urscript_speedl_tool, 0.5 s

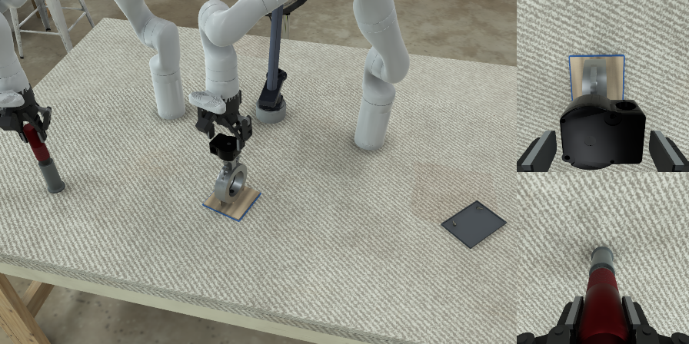R -577 788 935, 0 100 0, -100 0 -3, 35. L -81 772 899, -1 100 0, -86 -1 51, 80. Camera 989, 0 70 71, 100 0 0

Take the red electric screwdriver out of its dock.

speedl(in_tool([0.000, -0.001, -0.036, 0.00, 0.00, 0.00]), a=5) # right
rq_move(182) # right
speedl(in_tool([0.000, 0.000, -0.022, 0.00, 0.00, 0.00]), a=5) # left
rq_move(17) # left
